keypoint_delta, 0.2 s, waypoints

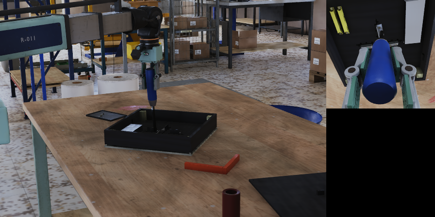R -51 374 1796, 0 100 2, -91 -1 42, 31. Base. Camera 583, -1 25 97, 100 2 0

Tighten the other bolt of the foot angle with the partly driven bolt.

R502498498491500505508500497 B500501500
